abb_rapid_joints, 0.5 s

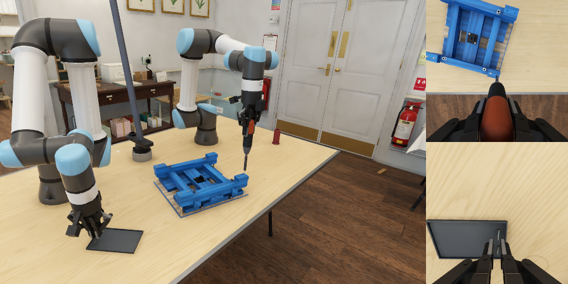R joints -28 0 137 128 87 -158, 418 -442 49, -12 13 -99, -77 -64 1, 10. L joints 18 11 87 99 90 18, 567 119 289, 2 0 -100, 0 100 0, 36. Camera 1106 -685 624, -62 69 -38, 73 68 4
T_ROB_R: MoveAbsJ [-28.2,-0.1,137.2,128.1,86.6,-158.2], vmax, fine, tool0;
T_ROB_R: g_MoveTo 10.0;
T_ROB_L: MoveAbsJ [17.7,10.9,86.8,99.0,90.4,17.7], vmax, fine, tool0;
T_ROB_L: g_MoveTo 36.2;

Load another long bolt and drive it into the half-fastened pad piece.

T_ROB_L: MoveAbsJ [17.7,11.5,89.4,102.0,90.5,17.7], vmax, fine, tool0;
T_ROB_L: g_MoveTo 0.9;
